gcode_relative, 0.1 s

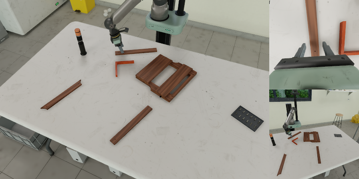R 557 -93 805, -14 24 -96, 87 50 0, 59. Base. Camera 1635 544 1849, -57 -29 -77, -42 91 -3

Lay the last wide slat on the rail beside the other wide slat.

G91 G1 X-11.2 Y18.0 Z2.3 A-2.0 B-1.0 C0.0 S57.9
